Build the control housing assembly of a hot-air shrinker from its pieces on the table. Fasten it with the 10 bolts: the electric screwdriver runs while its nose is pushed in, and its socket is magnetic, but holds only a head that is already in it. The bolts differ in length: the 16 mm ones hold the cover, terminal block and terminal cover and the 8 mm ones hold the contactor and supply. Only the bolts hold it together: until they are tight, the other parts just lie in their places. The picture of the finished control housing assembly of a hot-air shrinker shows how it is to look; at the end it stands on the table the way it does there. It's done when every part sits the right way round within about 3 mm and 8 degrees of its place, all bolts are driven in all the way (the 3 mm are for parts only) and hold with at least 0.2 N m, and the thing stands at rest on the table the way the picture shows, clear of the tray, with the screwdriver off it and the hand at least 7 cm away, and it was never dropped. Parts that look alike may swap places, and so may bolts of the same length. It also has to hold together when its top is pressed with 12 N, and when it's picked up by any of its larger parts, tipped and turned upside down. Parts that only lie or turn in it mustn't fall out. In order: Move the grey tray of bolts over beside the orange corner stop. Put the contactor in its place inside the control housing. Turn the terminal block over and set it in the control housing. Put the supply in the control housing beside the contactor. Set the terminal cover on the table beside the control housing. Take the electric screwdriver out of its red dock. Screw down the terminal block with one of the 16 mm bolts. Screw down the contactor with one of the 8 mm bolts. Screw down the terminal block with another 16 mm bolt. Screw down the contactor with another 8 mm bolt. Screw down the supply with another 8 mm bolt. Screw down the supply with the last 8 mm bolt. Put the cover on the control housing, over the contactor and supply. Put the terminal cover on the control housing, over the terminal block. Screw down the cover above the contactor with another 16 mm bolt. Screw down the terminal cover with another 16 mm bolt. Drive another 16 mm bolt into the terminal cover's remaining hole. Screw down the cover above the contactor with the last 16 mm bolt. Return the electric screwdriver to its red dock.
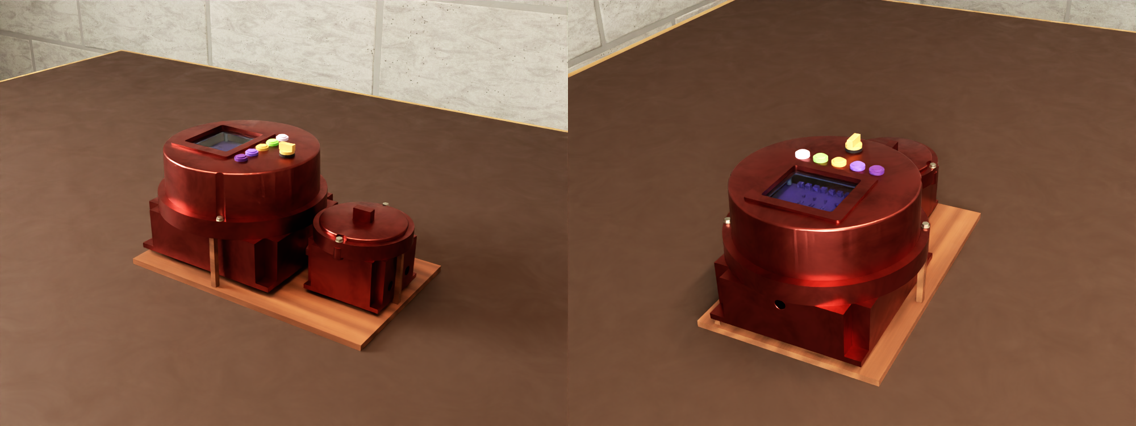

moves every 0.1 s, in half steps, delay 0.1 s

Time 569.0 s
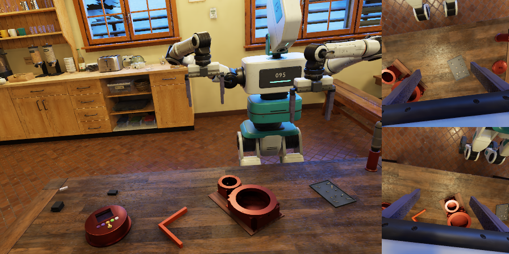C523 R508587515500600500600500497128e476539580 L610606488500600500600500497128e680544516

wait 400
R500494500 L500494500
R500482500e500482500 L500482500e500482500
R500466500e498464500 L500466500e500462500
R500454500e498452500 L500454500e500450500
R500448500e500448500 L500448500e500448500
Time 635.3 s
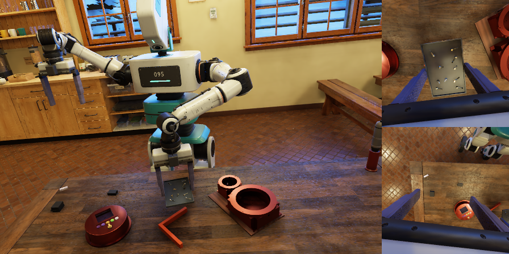C523 R365569500499600500600501490128e343512571 L479641437501600500598499520096e540555476

R487500517500504498500 L478494500500504500500 B510500550
R485500521500506498500 L475492498500506500500 B509500543
R485500521500506500500 L473492497498506500500 B507501537
R485500521500506500500 L473494497498506500500 B506501530
R483500521500506500500 L473494497500506500500 B505500523
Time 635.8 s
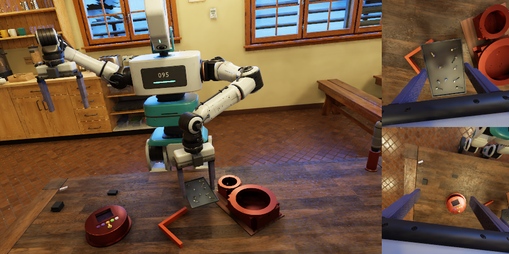C523 R374569485500600500600500501128e342515552 L495641435501600500595499531096e550556482

R480500522500506500500 L469492495500506500500 B503500516
R478500522500506500500 L467492496500506498500 B501500508
R480498524500506500500 L469492495500506498500
R481498522500506500500 L471492497498506500500
R488500514 L481494497
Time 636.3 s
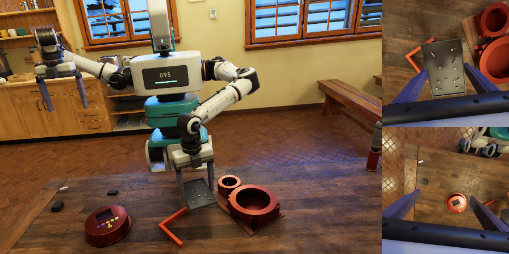C523 R371569487500600500600500498128e338520552 L490641433501600500596499528096e544557482

R495500507 L492494499
L498494500
hold
R498504502 L498498500500502500500
hold
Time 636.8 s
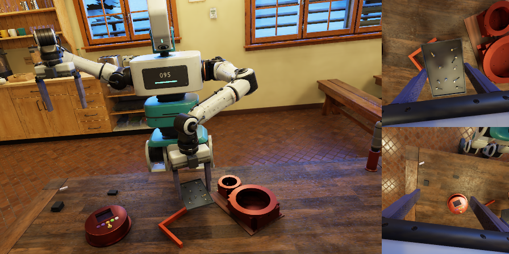C523 R370569488500600500600500498128e338521553 L489642433501600500596499527096e544557482

R500502502 L500496500
hold
L500494502
hold
hold
hold
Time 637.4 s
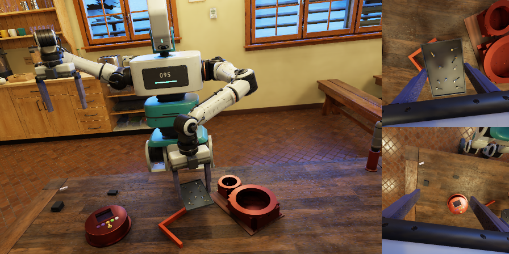C523 R371569488500600500600500498128e338521553 L489642433501600500596499527096e544557482

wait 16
B502500500
B510500499
R498494502 L496488499 B518500498
R496496499 B518500498
hold
R501498504
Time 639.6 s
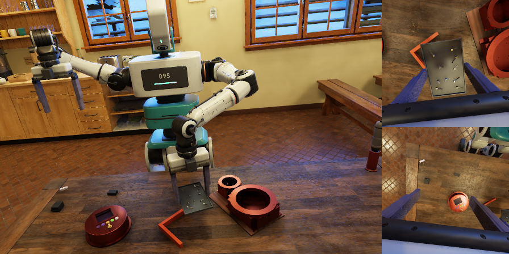C523 R369569481500600501600500497128e337521547 L487641426501600500596499526096e542557475

L503490508
R502504502 L504498501
hold
hold
hold
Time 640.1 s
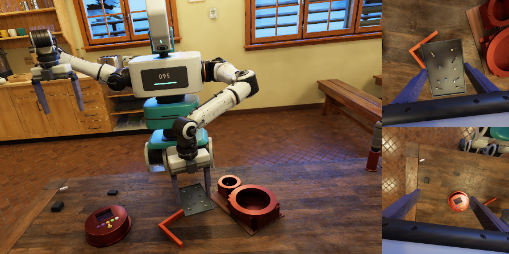C523 R370569482500600500600500497128e338521547 L488642427501600500596499526096e543557475

L498492502
hold
hold
hold
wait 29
L497494505
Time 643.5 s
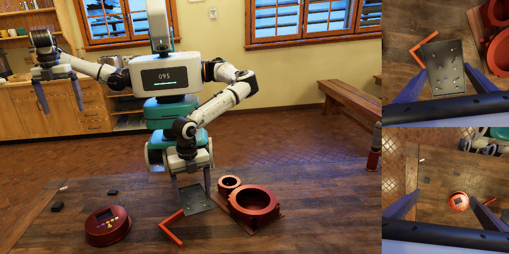C523 R370569482500600500600500497128e338521547 L488642427501600500596499526096e543557475

L490496510
L479502520
L467512532
L458518540
L451522545
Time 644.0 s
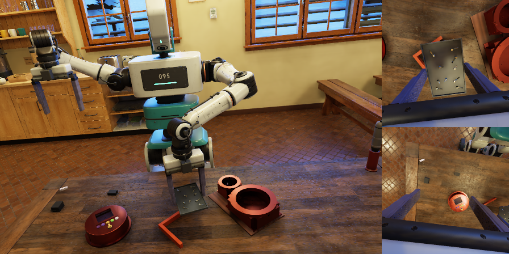C523 R370569482500600500600500497128e338521547 L481645433501600500596499526096e541559475

L448524548
L448524550
L448524550e469510497
L448524550
L450522548
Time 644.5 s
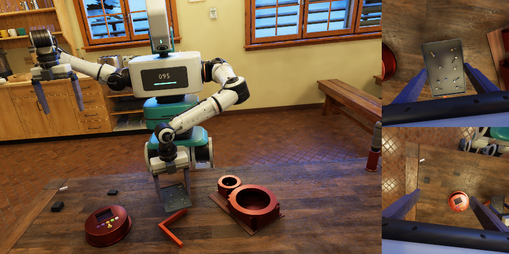C523 R370569482500600500600500497128e338521547 L467654446501600499596499527096e532563474

L450524548
L450524548e462514501
L450522548
L451524547500502502500
L453526545
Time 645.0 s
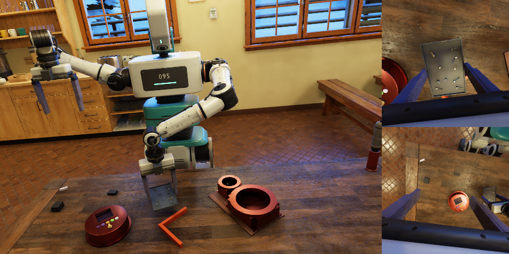C523 R370569482500600500600500497128e338521547 L453662459501600500597499526096e522568474

L462524535e462514505
L472522525
L486516515
L493510507
L500504500
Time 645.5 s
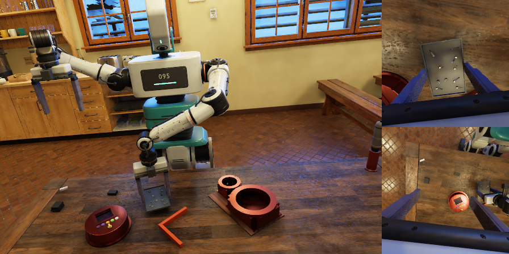C523 R370569482500600500600500497128e338521547 L446669466500600500597500526096e515572475

hold
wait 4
L500496500
L500500502
L500506502
L498512502
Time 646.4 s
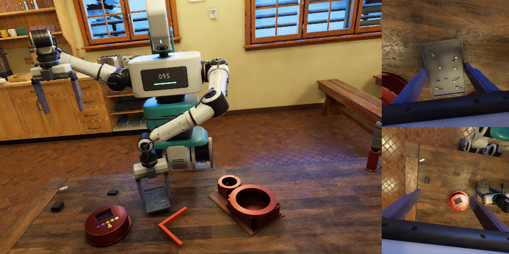C523 R370569482500600500600500497128e338521547 L447670466500600500597500526096e515574476

L498514502
L500512502
L500508500
L500506500
L498502500
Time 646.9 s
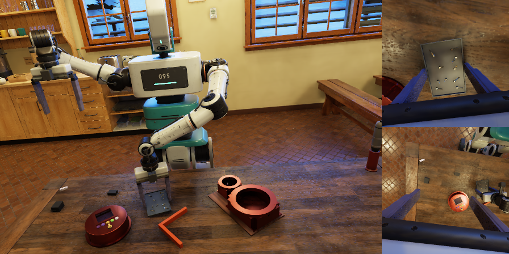C523 R370569482500600500600500497128e338521547 L447675466500600500597500526096e514577477

L500498500
L500496500
hold
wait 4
L500502500500498500514
L500502500500498500513
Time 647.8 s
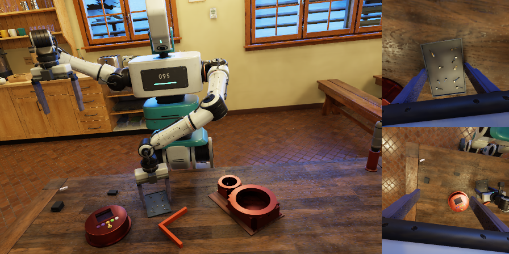C523 R370569482500600500600500497128e338521547 L446676466500600500597500526096e514577477

hold
hold
hold
L500498502
L500494502
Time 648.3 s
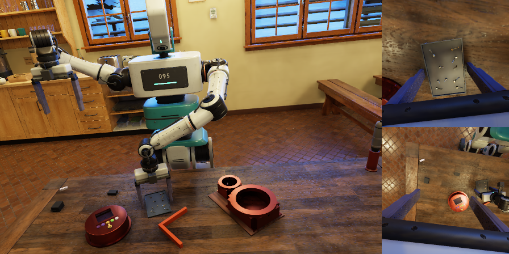C523 R370569482500600500600500497128e338521547 L446676466500600500596500526109e514577477

L500482500
L500466498e505474493
L500452500
L500444500
L500452500
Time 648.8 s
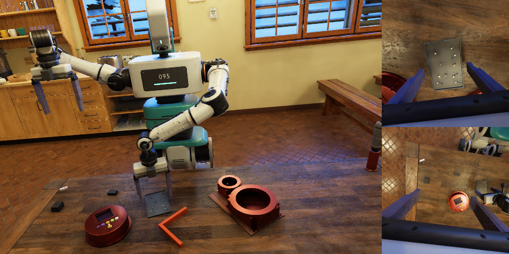C523 R370569482500600500600500497128e338521547 L446665466500600499596500526109e516570475

L500466500
L502480500
hold
hold
hold
hold
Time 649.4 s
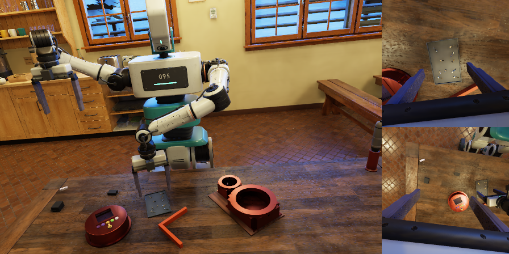C523 R370569482500600500600500497128e338521547 L447661466500600500596500526109e517568474

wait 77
R500500500500500500460
R498504498500506500460
R495512497500514500460
R489528496500530500460
R483544495500546500460
R479560494500560500462
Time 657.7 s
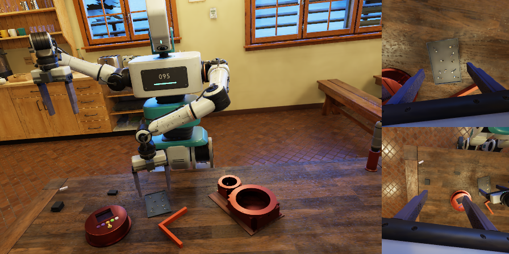C523 R368574481500600500598500480088e336523548 L447661466500600500596500526109e517568474

R474570492500570500500
R472572491500574500500
R474570490500572500500
R476572490498572500500
R476574492498574502500
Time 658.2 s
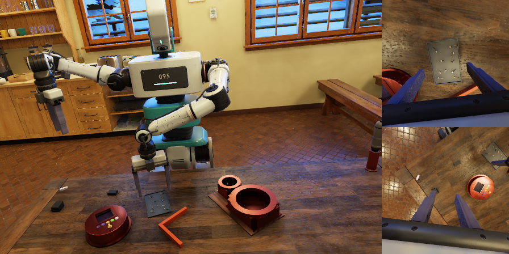C523 R361593479501600500565500424050e333531549 L446661466500600500596500526109e517568474

R472574493500576502500
R472574493500576500500
R472572491498574500500e489530498
R472572491498572500500
R472572491500572500500
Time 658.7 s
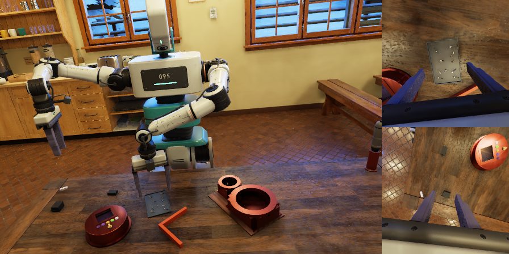C523 R354613477500600500499500400050e331538548 L447660466500600500596500526109e517568474

R472572491500574500500
R474574490498576502500
R472574491498576502500
R472572491498574500500
R474570490498572500500
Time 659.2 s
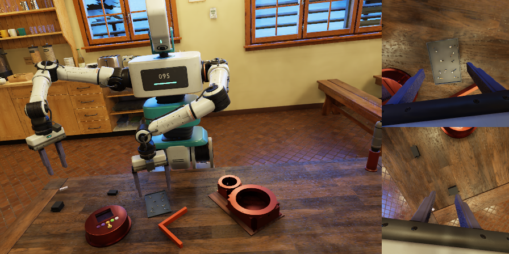C523 R346634475500600500433500426050e331539542 L447661466500600500596500526109e517568474

R474570490498572500500
R474570490498574500500
R474568490498572500500
R476562492498564500500
R483548493498548500500
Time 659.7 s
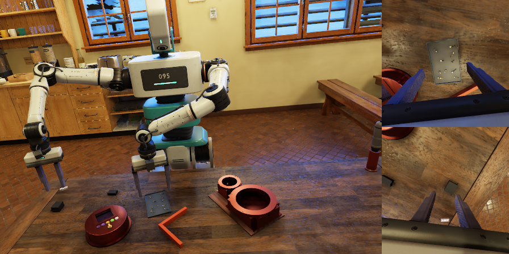C523 R339653472500600500401500485050e333541531 L446661466500600500596500526109e517568474

R489530496498532500500
R493516497498518500500
hold
hold
R500500500
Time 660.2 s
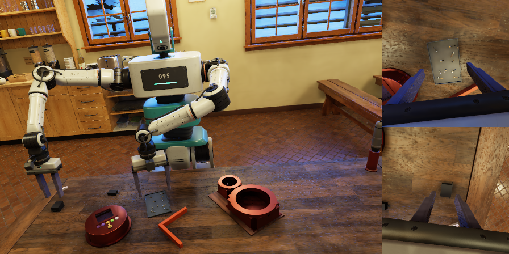C523 R337660471500600499400500506050e334543528 L446661466500600500596500526109e517568474

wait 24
R500504500
R500510498502500500500
R497520496
R497532496
R498538498
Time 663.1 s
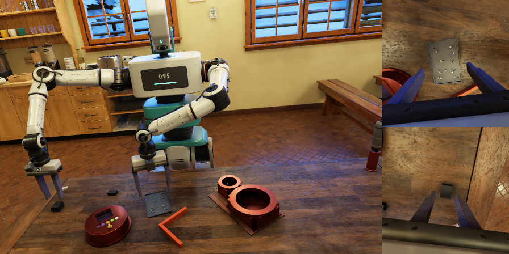C523 R336663471500600500400500506050e335544525 L447661466500600500596500526109e517568474

R497538496500500500500e511512470
R500534498e516504465
R500526500e518496464
R500516500e517492471
R498508500
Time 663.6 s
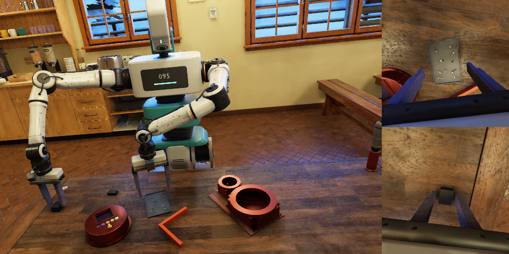C523 R336672471500600501400500506050e339545516 L447661466500600500596500526109e517568474

R498504500e508496488
hold
hold
hold
R500500500500500500460
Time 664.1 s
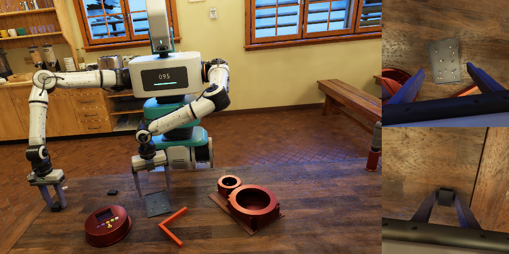C523 R336673471500600500400500506050e340545515 L446661466500600500596500526109e517568474

R500500500500500500460
R500500500500500500460
R500500500500500500460
hold
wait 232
L500496500500506500460
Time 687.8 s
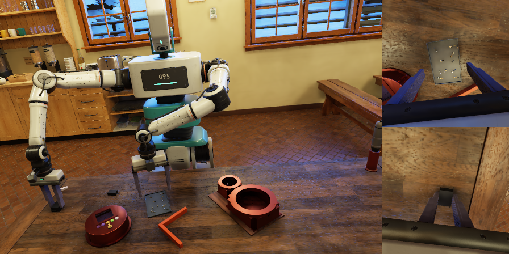C523 R336673471500600500400500506033e340545515 L447661466500600500596500526109e517568474

R500496502 L502490498500514500460
R500486502 L505478493500528500460
R500476500 L510462490500546500500e511470496
R502462500 L514450487500562500468
R506448499 L515444483500570500500
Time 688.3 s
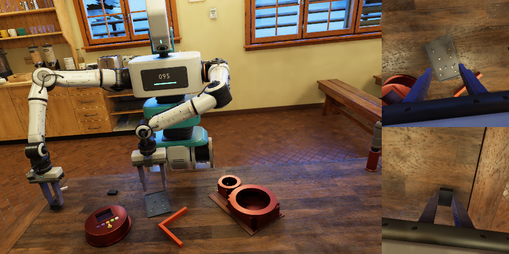C523 R336667471500600500400500506033e340541517 L448653463500600499600500492069e520562474

R512432498 L515440483500574500500
R521418494 L517440483500576500500
R529412493 L517440483500576498500e516466499
R533412494 L515440483500574498500
R533414494 L515440483500574500500
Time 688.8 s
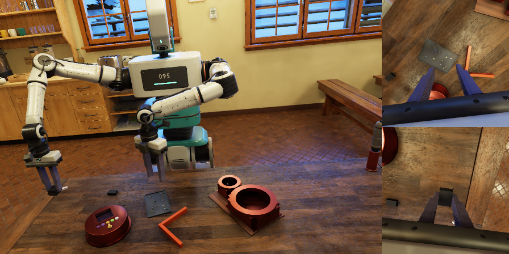C523 R342645469500600500400500506033e342526524 L453636459500600499570499428056e525554473

R531420492 L515442483502576500500
R527436493 L515442483500576498500e511470502
R518458497 L515440481500574498500
R510478498 L515440481500574500500
R504492499 L515440483500576500500
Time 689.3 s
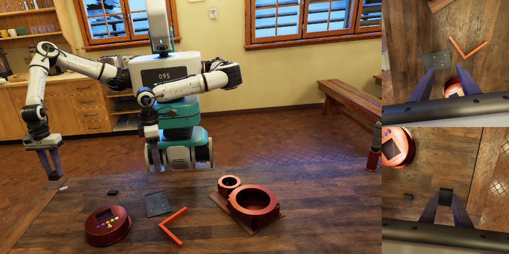C523 R349630468500600500400500506033e344518528 L457619454500600500506500400056e529547474

L515440481500576500500e507474505
L515440481500574500500
L515444483500572498500
L513448483500568498500
L510458486500554500500
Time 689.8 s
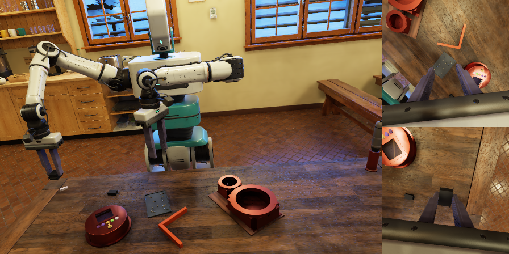C523 R349630468500600500400500506033e344518528 L461603449500600500440500420056e531542475

L506472491500536500500
L505484495500520500500
hold
hold
hold
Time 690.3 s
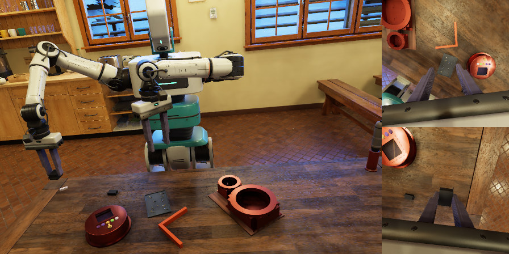C523 R349630468500600500400500506033e344518528 L462599448500600500427500432056e531541475

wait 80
R498498502500502500500
R495496507
R494496511498506498500e484508523
R491498516497508496500e476516535
R490502522497510496500e473520541
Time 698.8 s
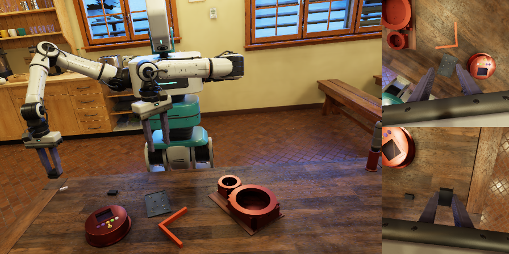C523 R347629470501600499401501510033e342520533 L462599448500600500427500432056e531541475

R492504526497512494500e472524546
R497506527497514494500e472528550
R501512528497514494500e472536550
R507514525495512495500e474540549
R514516522495512495500e478542547
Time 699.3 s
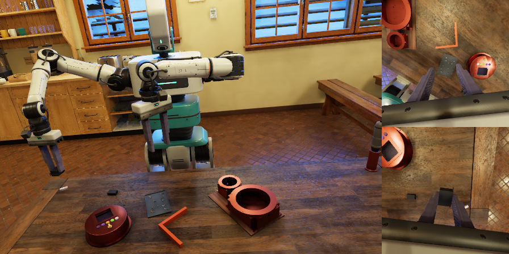C523 R347632477506600494403507522033e334529547 L462599448500600500427500432056e531541475

R523520516493512495500e481544540
R546530510490512492500e484548533
R588538495488510488500e483560517
R604530480488506488500e481584505 Le500492502
R589514472488500490500e484600501
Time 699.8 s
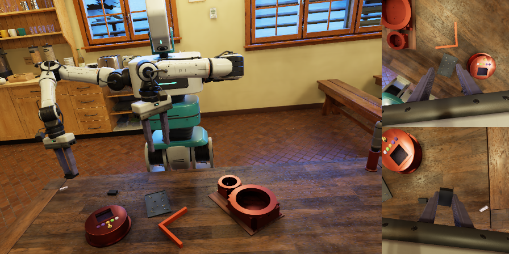C523 R364640478513598484406518530033e329545553 L462599448500600500427500432056e531540476

R572502471490498492500
R568496470493498493500
R567492468493498495500e508596474
R571486465493496495500
R571482463493496493500e519574456
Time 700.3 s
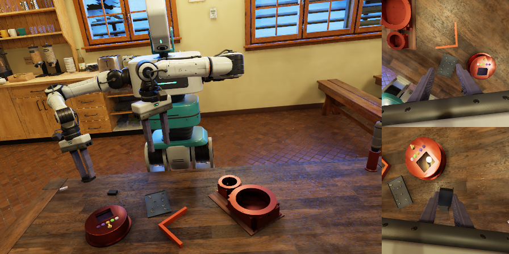C523 R383638469520595477407526526033e330573548 L462599448500600500427500432056e531540476

R567480466495496493500
R563476468495496495500e524548451
R558474471495496495500
R551476477495496495500
R542482482495498497500
